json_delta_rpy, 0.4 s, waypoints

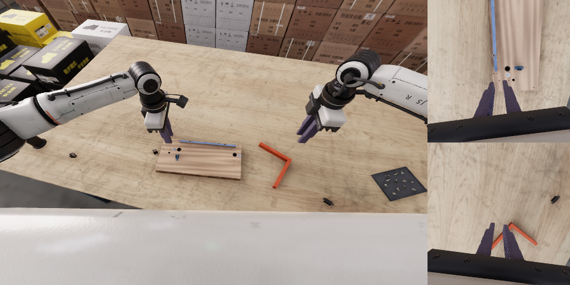R 461 -300 108, 0 0 -100, -100 9 0, 22. L 479 174 65, 0 1 -100, -100 -1 0, 22. Base. Camera 138 1 591, 52 1 -86, 1 -100 0

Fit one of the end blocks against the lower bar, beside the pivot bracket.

{"right": {"position": {"x": -0.1, "y": 0.1, "z": 0.1}, "rotation": {"roll": 0.1, "pitch": 0.1, "yaw": 0.0}}, "left": {"position": {"x": -27.0, "y": 53.9, "z": -3.4}, "rotation": {"roll": -0.4, "pitch": -0.2, "yaw": 21.2}}}
